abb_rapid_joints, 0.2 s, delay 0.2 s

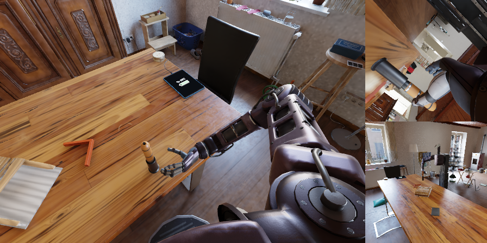R joints 68 49 -135 93 -151 -55 105, 361 -78 124, 59 81 -7, -81 58 -6, 74, tips 12 -3 104, 18 83 106, 3 84 105, -11 84 102, -23 80 90. Torso joints 732. Base. Head -24 53. Camera 118 -33 685, 55 -24 -80, -41 -91 0
MoveAbsJ [68.3,49.5,-134.6,93.0,-151.1,-54.9,105.2], vmax, fine, tool0;
g_MoveTo 74.3;
Set_thumb [12.5,-3.1,104.1];
Set_index [17.7,83.4,105.5];
Set_middle [3.2,84.2,105.0];
Set_ring [-10.7,84.4,102.2];
Set_little [-22.6,79.6,89.9];
Set_torso [731.9];
Set_base [0.0,0.0,0.0];
Set_head [-24.0,53.1];

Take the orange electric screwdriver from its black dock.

MoveAbsJ [68.3,42.3,-131.5,88.8,-147.5,-52.5,107.7], vmax, fine, tool0;
g_MoveTo 71.9;
Set_thumb [12.5,-2.8,104.6];
Set_index [17.7,81.5,105.4];
Set_middle [3.2,81.4,105.6];
Set_ring [-10.7,81.9,102.3];
Set_little [-23.3,82.1,88.3];
Set_base [0.0,-0.2,0.0];
